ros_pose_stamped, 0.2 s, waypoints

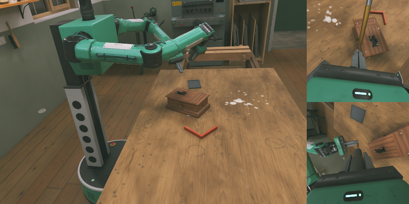R 633 112 340, -40 48 -78, 50 -60 -63, 35. L 551 209 197, 43 -51 -74, -77 -64 -1, 2. Base. Camera 738 -1306 801, -23 85 -48, 97 21 -10
right_pose: {position: {x: 0.6330, y: 0.1118, z: 0.3396}, orientation: {x: -0.886, y: -0.323, z: 0.113, w: 0.313}}
right_gripper: {position: 0.0354}
left_pose: {position: {x: 0.5508, y: 0.2091, z: 0.1966}, orientation: {x: 0.846, y: -0.396, z: 0.325, w: 0.149}}
left_gripper: {position: 0.0018}
base: {forward: 0.0000, left: 0.0000, turn_left: 0.000}

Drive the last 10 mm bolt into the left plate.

right_pose: {position: {x: 0.6287, y: 0.1154, z: 0.3328}, orientation: {x: -0.886, y: -0.322, z: 0.113, w: 0.314}}
right_gripper: {position: 0.0255}
left_pose: {position: {x: 0.5508, y: 0.2090, z: 0.1967}, orientation: {x: 0.846, y: -0.396, z: 0.325, w: 0.148}}
left_gripper: {position: 0.0000}
base: {forward: 0.0000, left: 0.0001, turn_left: 0.000}
